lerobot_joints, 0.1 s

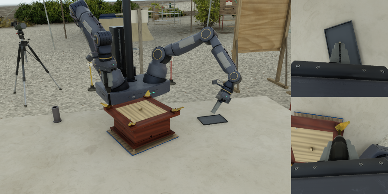R joints -3 0 -7 114 -22 66 77, 346 -291 276, 1 0 -100, -95 -31 -1, 31. L joints 27 55 8 74 7 60 26, 529 266 54, -6 -57 -82, -80 52 -31, 2. Torso joints 515. Base. Camera 1470 -656 659, -83 42 -37, 47 88 -3
{"right_j1.pos": -3.5, "right_j2.pos": -0.3, "right_j3.pos": -7.1, "right_j4.pos": 113.9, "right_j5.pos": -21.9, "right_j6.pos": 66.5, "right_j7.pos": 77.2, "right_grip.pos": 29, "left_j1.pos": 27.3, "left_j2.pos": 54.8, "left_j3.pos": 7.7, "left_j4.pos": 73.8, "left_j5.pos": 6.7, "left_j6.pos": 60.4, "left_j7.pos": 26.2, "left_grip.pos": 2, "t1.pos": 514.6, "forward.pos": 0.0, "left.pos": 0.0, "turn_left.pos": 0.0}

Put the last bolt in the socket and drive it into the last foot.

{"right_j1.pos": -3.2, "right_j2.pos": 0.0, "right_j3.pos": -7.3, "right_j4.pos": 114.3, "right_j5.pos": -21.9, "right_j6.pos": 65.6, "right_j7.pos": 76.9, "right_grip.pos": 19, "left_j1.pos": 26.5, "left_j2.pos": 55.6, "left_j3.pos": 4.3, "left_j4.pos": 72.0, "left_j5.pos": 12.5, "left_j6.pos": 63.0, "left_j7.pos": 41.6, "left_grip.pos": 2, "t1.pos": 514.4, "forward.pos": 0.0, "left.pos": 0.0, "turn_left.pos": 0.0}
